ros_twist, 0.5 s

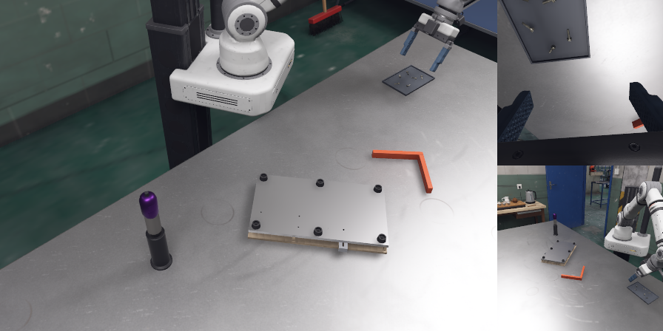R 549 184 868, -27 -39 -88, 82 -57 0, 100. Base. Camera 449 -1152 1651, -22 67 -71, 95 31 0

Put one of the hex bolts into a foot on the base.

twist: {linear: {x: 0.002, y: 0.106, z: -0.006}, angular: {x: -0.08, y: 0.04, z: 0.15}}
gripper: {position: 0.100}
cmd_vel: {linear: {x: 0.000, y: 0.000}, angular: {z: 0.000}}
